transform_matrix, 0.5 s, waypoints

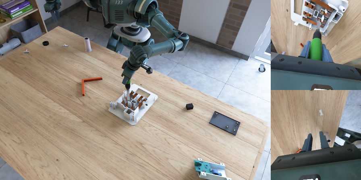R 329 -310 266, -1 1 -100, -97 -26 1, 24. L 477 372 214, 5 -33 -94, 99 16 -1, 34. Base. Camera 1104 867 1027, -55 -38 -75, -57 82 0
right matrix: 0.256 -0.967 -0.008 0.329 -0.967 -0.256 0.008 -0.310 -0.010 0.005 -1.000 0.266; gripper: 0.024
left matrix: -0.149 0.988 0.047 0.477 0.931 0.156 -0.331 0.372 -0.334 -0.006 -0.943 0.214; gripper: 0.034
base: 0.000 0.000 0.000

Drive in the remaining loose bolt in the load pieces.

right matrix: 0.256 -0.967 -0.008 0.328 -0.967 -0.256 0.008 -0.310 -0.010 0.005 -1.000 0.266
left matrix: -0.147 0.988 0.054 0.477 0.928 0.156 -0.338 0.372 -0.342 0.000 -0.940 0.201; gripper: 0.000
